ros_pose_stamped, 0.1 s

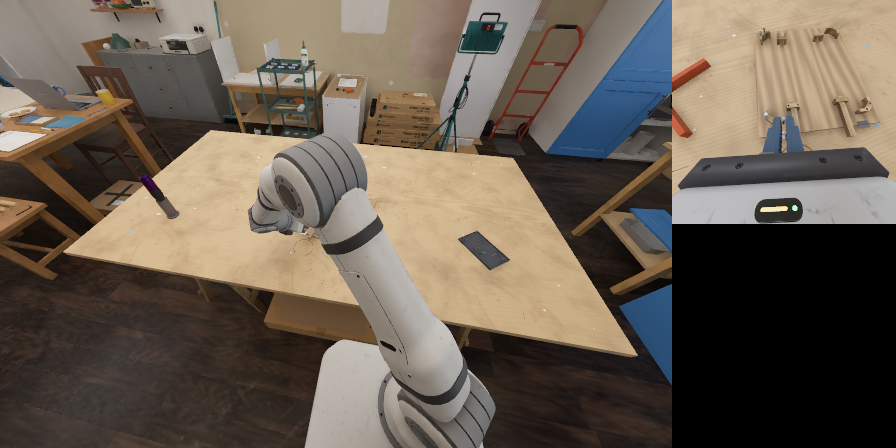R 522 379 74, 65 -25 -72, -30 -95 7, 6. Base. Head 10 48. Camera 1 164 675, 66 12 -74, 18 -98 0
pose: {position: {x: 0.5222, y: 0.3788, z: 0.0737}, orientation: {x: 0.917, y: -0.127, z: 0.367, w: 0.087}}
gripper: {position: 0.0061}
base: {forward: 0.0000, left: 0.0000, turn_left: 0.000}
head: {pan: 0.182, tilt: 0.836}

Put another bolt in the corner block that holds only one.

pose: {position: {x: 0.5207, y: 0.3957, z: 0.0610}, orientation: {x: 0.918, y: -0.118, z: 0.374, w: 0.062}}
gripper: {position: 0.0001}
base: {forward: 0.0001, left: 0.0000, turn_left: 0.000}
